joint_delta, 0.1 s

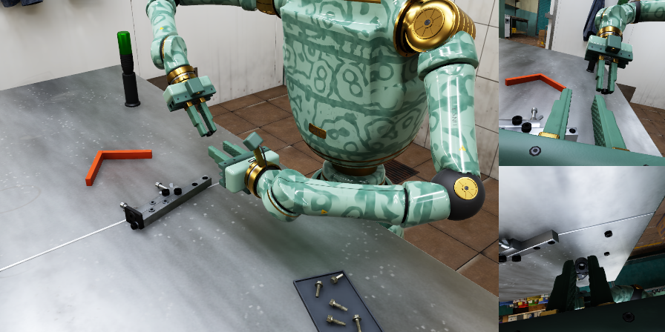R joints 98 62 -108 125 -84 41 -54, 405 -116 99, -1 72 -70, -100 -1 1, 16. L joints 41 38 -46 100 148 -56 109, 466 31 129, 0 -100 0, -100 0 0, 26. Torso joints 236. Base. Camera 951 760 613, -52 -68 -51, -79 61 0

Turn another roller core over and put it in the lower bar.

R380493599433707460286495 L500500500500501500500500 B500500500
